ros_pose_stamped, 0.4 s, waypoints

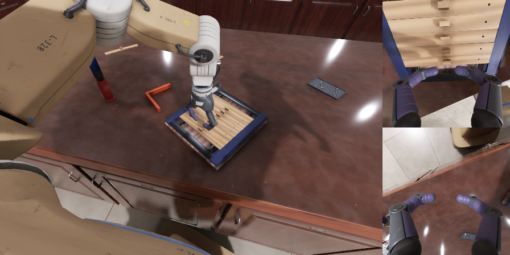R 415 -369 235, 0 0 -100, 17 99 0, 39, tips 0 -28 130, 0 27 131. L 471 196 63, 0 -1 -100, -33 -95 1, 30, tips 0 24 130, 0 -23 130. Base. Head 28 50. Camera 99 33 528, 56 30 -77, 47 -88 0
right_pose: {position: {x: 0.4151, y: -0.3689, z: 0.2354}, orientation: {x: -0.084, y: -0.996, z: -0.002, w: 0.001}}
right_gripper: {position: 0.0386}
right_thumb: {thumb_x: 0.0000, thumb_y: -0.0280, thumb_z: 0.1302}
right_index: {index_x: 0.0000, index_y: 0.0272, index_z: 0.1307}
left_pose: {position: {x: 0.4712, y: 0.1958, z: 0.0626}, orientation: {x: 0.986, y: -0.165, z: 0.000, w: 0.006}}
left_gripper: {position: 0.0301}
left_thumb: {thumb_x: 0.0000, thumb_y: 0.0239, thumb_z: 0.1301}
left_index: {index_x: 0.0000, index_y: -0.0228, index_z: 0.1303}
base: {forward: 0.0000, left: 0.0000, turn_left: 0.000}
head: {pan: 0.489, tilt: 0.874}

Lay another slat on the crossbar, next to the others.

right_pose: {position: {x: 0.4143, y: -0.3678, z: 0.2361}, orientation: {x: -0.085, y: -0.996, z: -0.002, w: -0.001}}
right_gripper: {position: 0.0387}
right_thumb: {thumb_x: 0.0000, thumb_y: -0.0282, thumb_z: 0.1302}
right_index: {index_x: 0.0000, index_y: 0.0272, index_z: 0.1306}
left_pose: {position: {x: 0.4703, y: 0.1969, z: 0.0628}, orientation: {x: 0.986, y: -0.166, z: 0.001, w: 0.008}}
left_thumb: {thumb_x: 0.0000, thumb_y: 0.0240, thumb_z: 0.1306}
left_index: {index_x: 0.0000, index_y: -0.0235, index_z: 0.1306}
base: {forward: -0.0220, left: 0.0620, turn_left: -0.099}
head: {pan: 0.485, tilt: 0.874}
